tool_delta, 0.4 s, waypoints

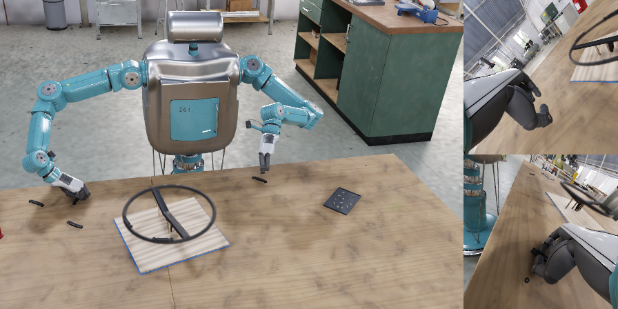R -516 1098 1435, 6 97 25, 97 0 -23, 1, tips 18 36 105, 18 59 107, 7 45 63. L 154 920 1393, -3 97 -26, 10 26 96, 11, tips 18 -28 107, 17 -65 108, 6 -44 74. Base. Camera 1093, 3 52 85, 100 -5 0

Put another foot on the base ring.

R501500497501500500499t500504499i500496499m500500500 L502499500500502498500t500499500i500500500m500500499
